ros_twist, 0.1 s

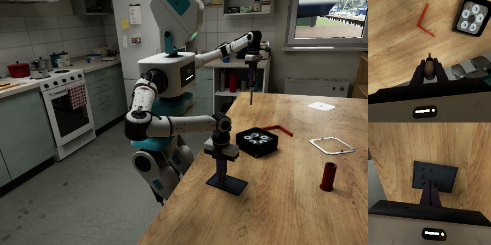R 394 -325 30, 1 4 -100, 97 -26 0, 2. L 421 314 274, 1 1 -100, -26 -97 -1, 29. Base. Camera 588 -1168 650, -35 85 -39, 93 36 -5

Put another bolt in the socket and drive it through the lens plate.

right_twist: {linear: {x: 0.004, y: 0.155, z: 0.094}, angular: {x: 0.77, y: -0.20, z: -0.01}}
right_gripper: {position: 0.000}
left_twist: {linear: {x: 0.001, y: -0.226, z: 0.036}, angular: {x: 0.00, y: 0.00, z: 0.00}}
left_gripper: {position: 0.000}
cmd_vel: {linear: {x: 0.000, y: 0.000}, angular: {z: 0.00}}
